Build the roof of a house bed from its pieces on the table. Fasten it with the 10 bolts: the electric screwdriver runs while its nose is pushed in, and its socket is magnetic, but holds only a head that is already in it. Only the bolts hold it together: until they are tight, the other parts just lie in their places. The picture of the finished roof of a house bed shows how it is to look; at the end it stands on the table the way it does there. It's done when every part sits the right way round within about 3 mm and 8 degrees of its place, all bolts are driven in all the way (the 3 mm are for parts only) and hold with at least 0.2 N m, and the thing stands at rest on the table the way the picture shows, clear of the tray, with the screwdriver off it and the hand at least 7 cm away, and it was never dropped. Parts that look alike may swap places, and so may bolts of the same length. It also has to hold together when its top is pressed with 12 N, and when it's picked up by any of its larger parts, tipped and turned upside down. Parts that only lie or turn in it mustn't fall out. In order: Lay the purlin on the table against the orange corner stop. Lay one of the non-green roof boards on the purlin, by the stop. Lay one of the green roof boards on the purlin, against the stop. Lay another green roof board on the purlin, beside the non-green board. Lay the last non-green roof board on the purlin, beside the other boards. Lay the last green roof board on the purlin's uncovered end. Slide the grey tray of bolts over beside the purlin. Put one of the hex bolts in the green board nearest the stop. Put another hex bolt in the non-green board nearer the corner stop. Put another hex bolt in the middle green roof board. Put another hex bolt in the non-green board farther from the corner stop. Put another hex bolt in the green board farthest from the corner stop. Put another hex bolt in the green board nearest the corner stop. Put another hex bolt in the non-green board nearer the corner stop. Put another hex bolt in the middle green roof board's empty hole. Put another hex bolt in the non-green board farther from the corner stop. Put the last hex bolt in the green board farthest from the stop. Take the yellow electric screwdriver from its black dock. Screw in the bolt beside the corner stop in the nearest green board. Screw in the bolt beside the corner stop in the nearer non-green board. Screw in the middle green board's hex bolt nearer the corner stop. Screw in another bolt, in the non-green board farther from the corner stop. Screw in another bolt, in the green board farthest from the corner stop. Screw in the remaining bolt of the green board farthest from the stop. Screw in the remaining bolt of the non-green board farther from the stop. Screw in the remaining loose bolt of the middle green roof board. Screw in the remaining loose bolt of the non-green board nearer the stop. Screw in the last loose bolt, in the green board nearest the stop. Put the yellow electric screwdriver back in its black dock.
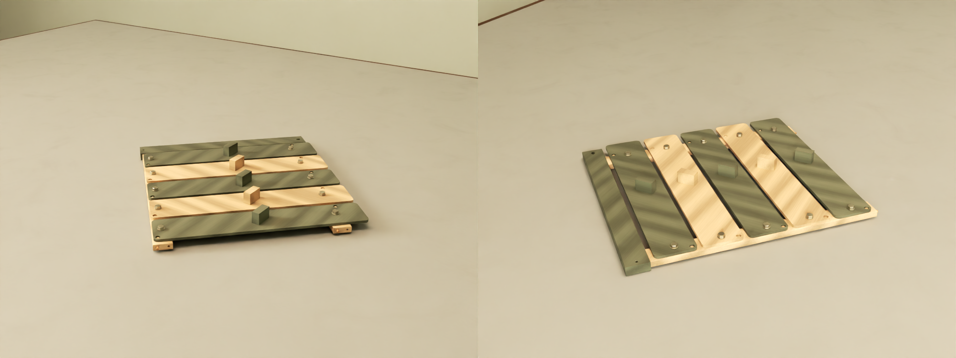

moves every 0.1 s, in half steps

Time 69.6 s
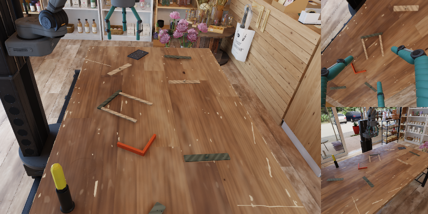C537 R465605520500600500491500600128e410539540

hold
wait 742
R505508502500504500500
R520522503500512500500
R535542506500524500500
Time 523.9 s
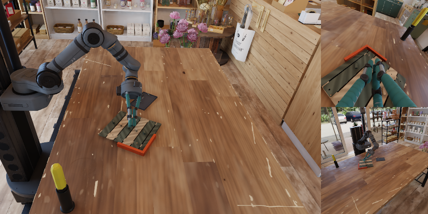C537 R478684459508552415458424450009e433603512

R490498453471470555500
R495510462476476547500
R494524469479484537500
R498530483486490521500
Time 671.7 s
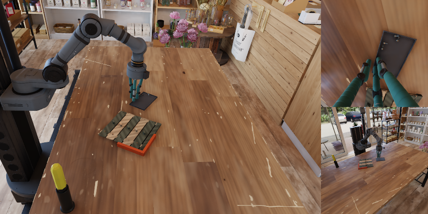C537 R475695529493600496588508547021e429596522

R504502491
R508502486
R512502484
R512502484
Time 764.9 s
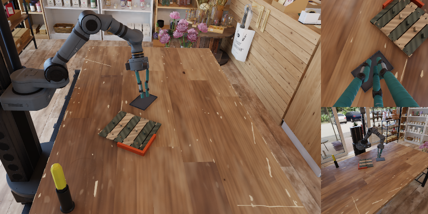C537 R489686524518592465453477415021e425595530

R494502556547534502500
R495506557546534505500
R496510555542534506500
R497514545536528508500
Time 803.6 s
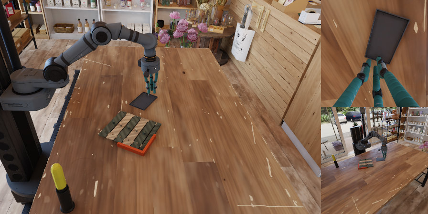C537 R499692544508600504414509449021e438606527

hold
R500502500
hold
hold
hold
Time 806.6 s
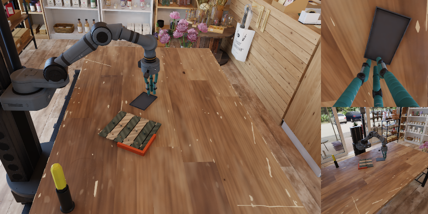C537 R499694545508600504414508449021e438607528

R497510499
R499508498
hold
R500504500
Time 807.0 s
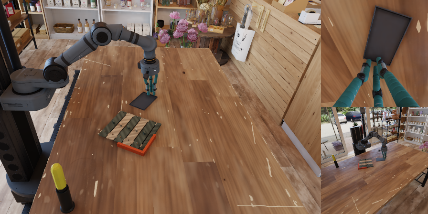C537 R499695545508600504414509449021e438607528

R502504499
R508504493
R515504490
R517506489
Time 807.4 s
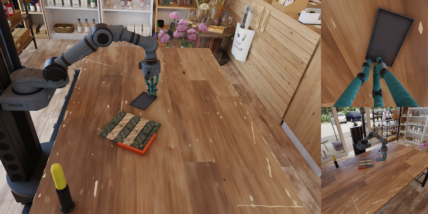C537 R501695543507600504414508449021e439608527

R515506490
R515506490
R513506491
R508502493
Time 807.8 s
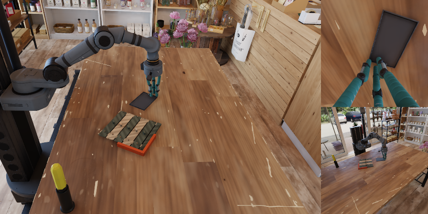C537 R503695541507600504414508449021e441611526

R505498497500498500500
R504494500
R503486501
R500484500
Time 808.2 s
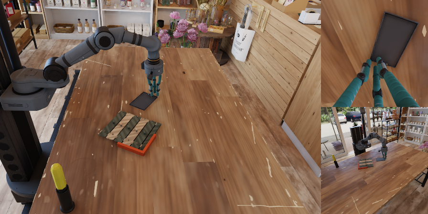C537 R504693541507600504415508448021e441611526

R500484500
R500488500
R500492500
hold
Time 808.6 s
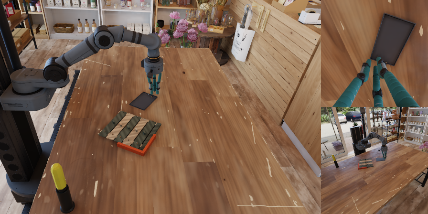C537 R503691541507600504415508448021e441610526

hold
hold
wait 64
R497500499500498500495
R494502497498490501500
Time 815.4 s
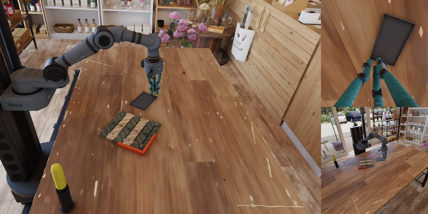C537 R503691541507600504416508447016e441610526

R492504493496478505500
R488506491495468507500
R485506490495466507500
R487504489496472505500
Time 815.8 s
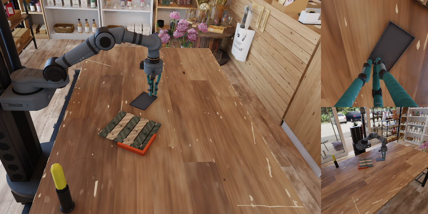C537 R500692539502600501430502429016e442612526

R491504491497480504500
R494502497499486503500
R496500497498492501500
R497500499498496501500
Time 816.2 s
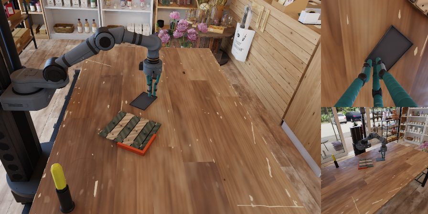C537 R499693538500600500437500423016e442612526

R497500499498496501500
hold
R500500500501498502500
hold
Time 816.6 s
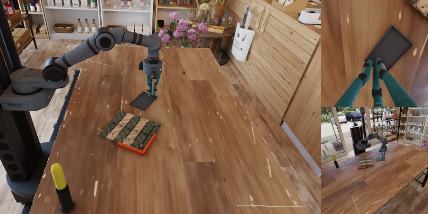C537 R499693538500600500438500421016e442612526

hold
hold
hold
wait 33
R500510500
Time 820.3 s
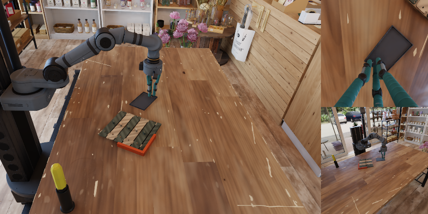C537 R499693538499600500438500421016e442612526

R500520500499502498500
R500520500
R501512502
R500508500
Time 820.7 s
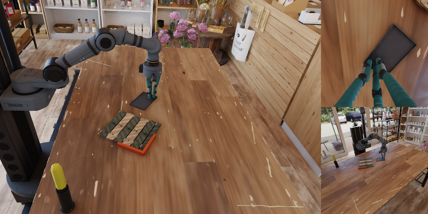C537 R499697538500600500438500422016e442613526

R500506500
R500504500
hold
R500502500
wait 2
R500502500500500500491
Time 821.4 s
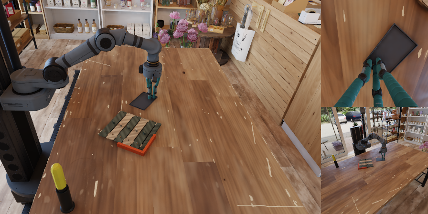C537 R499697538500600500438500422016e442613526

hold
hold
hold
hold
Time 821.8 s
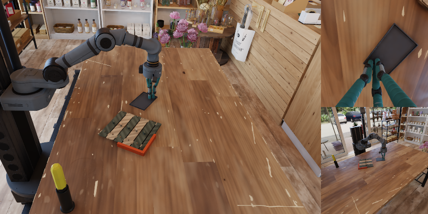C537 R499698538500600500438500422009e442613526

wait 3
R498498501
R497494499
R497490499
R500488500
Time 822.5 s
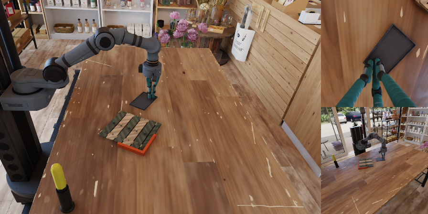C537 R498696538500600500438500422009e442612526

R500486500
R500486500
R500488500
R501490502
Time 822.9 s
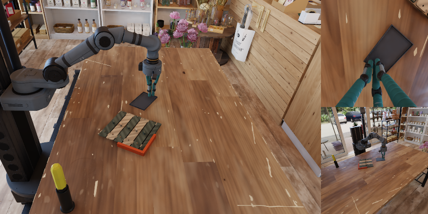C537 R498693538500600500438500422009e441611526

R500492500
hold
hold
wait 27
R502498499
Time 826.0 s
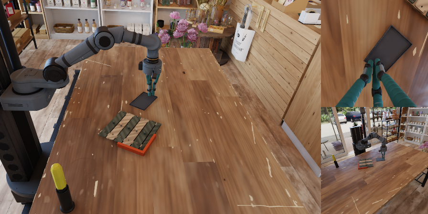C537 R498692538500600500438500422009e441611526

R501488497498498501500
R498476492493496499500
R488474479481490499500
R476480465468482499500
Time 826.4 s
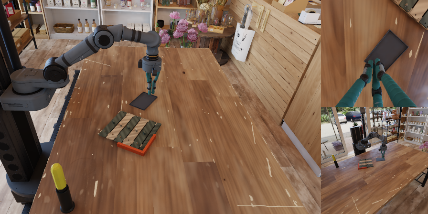C537 R498688535501600493441495420009e440609527

R472490458462478501500
R474496457461478503500
R475498454459478504500
R474496457460478506500
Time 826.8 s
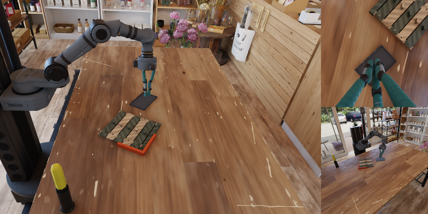C537 R492687526503594465455470416009e435605533

R472494458459480509500
R471496456459482509500
R473496455459482509500
R473496455458482511500
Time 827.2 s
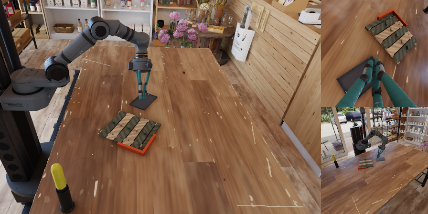C537 R486686516505579440470444423009e433604538

R474496457459484513500
R474498457459484513500
R474496457459486516500
R475494459459488516500
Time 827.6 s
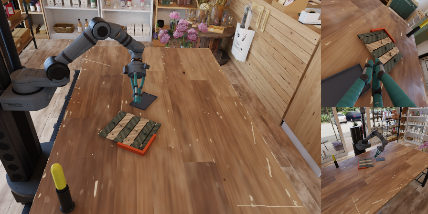C537 R480685506507558419485420441009e433607544

R476500461459490516500
R474506462460490518500
R475516468466492517500
R480526477474496512500
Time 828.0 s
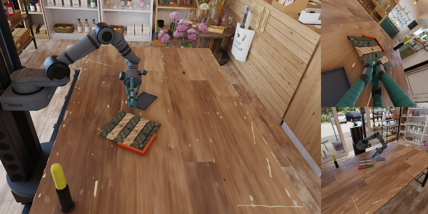C537 R475686498508534406499406466009e437615549

R490528485485498506500
R496526493
R499518498498500501500
R498510501
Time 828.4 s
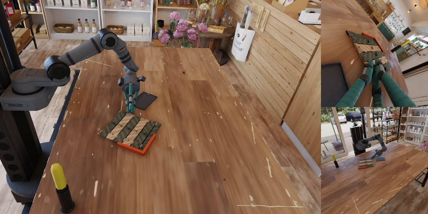C537 R474691496508527404502404473009e440622551

R498506501
R498506501
hold
R500502500
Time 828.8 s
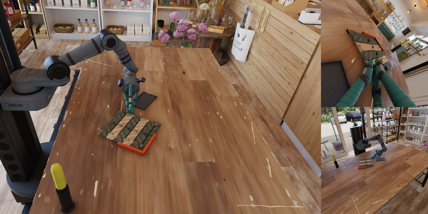C537 R473693496508527404502404473009e440623551

R500502500
R499502498
hold
hold
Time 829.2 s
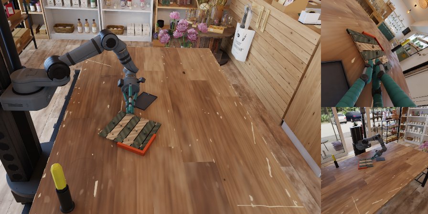C537 R473693496508527404502404473009e440623551

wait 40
R500502500
R500504500
R500504500
R500504500
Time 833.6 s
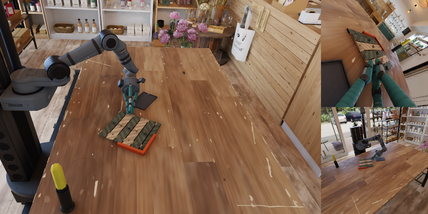C537 R473694496508527404502404473009e440624551

R500504500
hold
R500504500
hold
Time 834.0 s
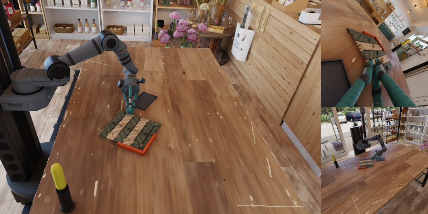C537 R473694496508527404502404473009e440624551

R500500500
hold
hold
hold
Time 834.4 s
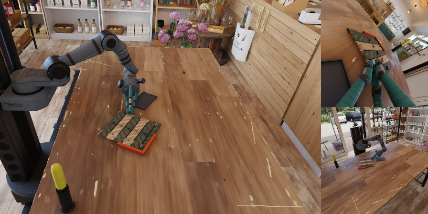C537 R473694496508527404502404473009e440624551

hold
hold
hold
hold
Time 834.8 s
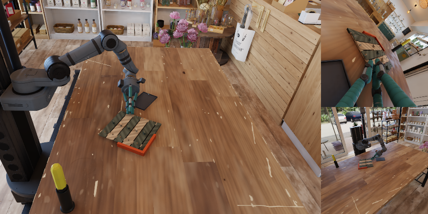C537 R473694496508527404502404473009e440624551

hold
hold
hold
hold
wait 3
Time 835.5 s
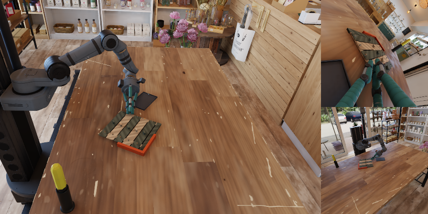C537 R473694496508527404502404473009e440624551

hold
hold
hold
hold
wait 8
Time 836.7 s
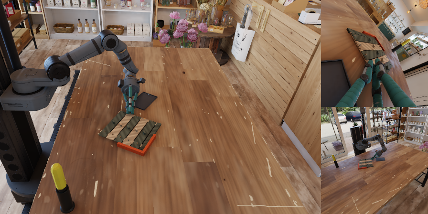C537 R473694496508527404502404473009e440624551

hold
hold
hold
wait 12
R502500499
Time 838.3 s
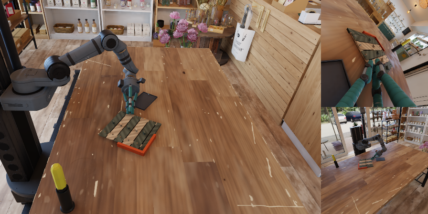C537 R473694496508527404502404473009e440624551

hold
R502498499
hold
R500502500
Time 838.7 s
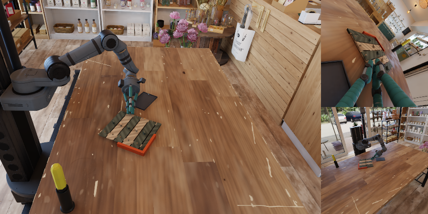C537 R474694496508527404502404473009e440624551

hold
R500502500
R500502500
R500504500
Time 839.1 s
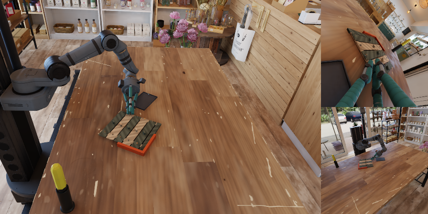C537 R473694496508527404502404473009e441624551

R500504500
hold
hold
hold
R500502500500500500506
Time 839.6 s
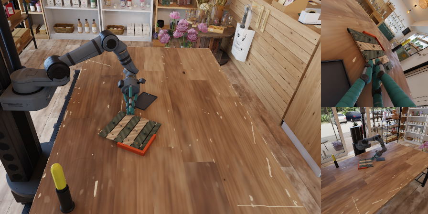C537 R473694496508527404502404473009e441625551

hold
hold
hold
hold
